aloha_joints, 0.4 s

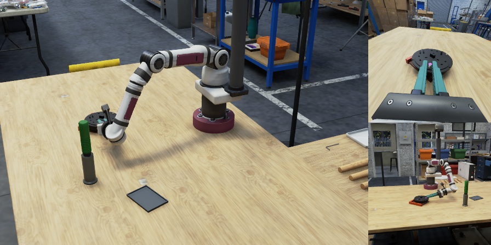R joints -17 75 75 -100 105 -62, 438 -100 815, -3 -97 -24, -100 3 0, 12. Camera 764 1471 1605, -35 -82 -45, -92 40 -1
[-0.293, 1.302, 1.310, -1.745, 1.837, -1.077, 0.15]

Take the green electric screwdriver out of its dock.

[-0.303, 1.272, 1.328, -1.742, 1.850, -1.092, 0.15]
